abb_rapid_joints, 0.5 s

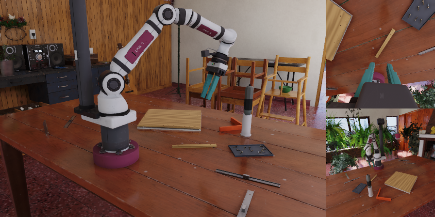R joints 30 36 78 -36 108 -38, 322 -195 209, -34 17 -93, -45 -89 0, 28. Camera -596 -710 457, 75 60 -28, 63 -78 -1
MoveAbsJ [30.4,35.7,77.5,-35.9,108.3,-38.0], vmax, fine, tool0;
g_MoveTo 28.4;

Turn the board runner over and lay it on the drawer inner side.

MoveAbsJ [38.5,62.6,55.2,-38.1,121.7,-36.2], vmax, fine, tool0;
